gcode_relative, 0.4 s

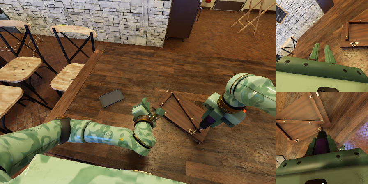R 371 -247 944, 0 0 -100, -71 -70 0, 33. L 428 23 925, 93 4 -36, -26 -62 -74, 20. Base. Camera 130 12 1393, 60 10 -79, 16 -99 0

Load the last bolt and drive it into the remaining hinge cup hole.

T1 G91 G1 X-0.5 Y0.7 Z-2.8 A0.0 B0.0 C0.0 S22.8
